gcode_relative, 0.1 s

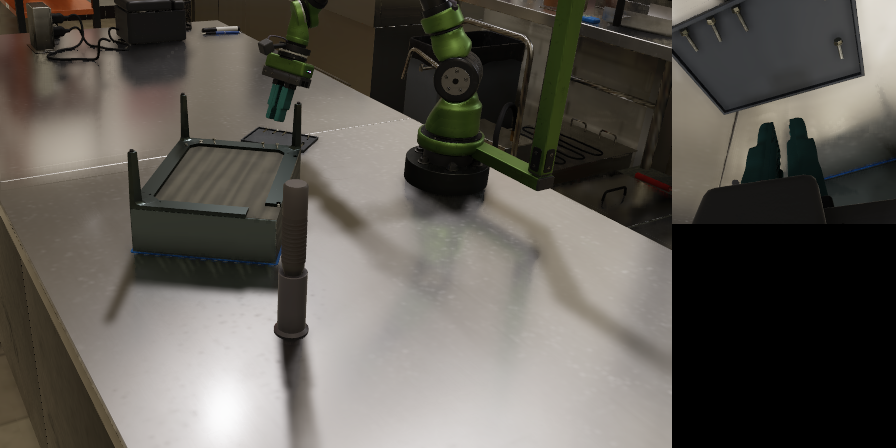R 232 -304 72, 33 9 -94, -47 88 -8, 11. Camera 977 1098 604, -49 -75 -44, -85 52 5

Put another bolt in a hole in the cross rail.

G91 G1 X-9.7 Y-14.6 Z-7.0 A2.7 B-2.9 C0.1 S10.8
